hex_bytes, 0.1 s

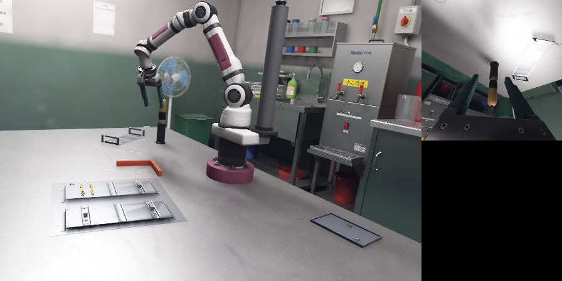R -226 179 1383, 14 89 43, -96 2 27, 61. Camera 376, 2 22 98, 100 -10 0

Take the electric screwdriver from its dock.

71F8368628357DE888473
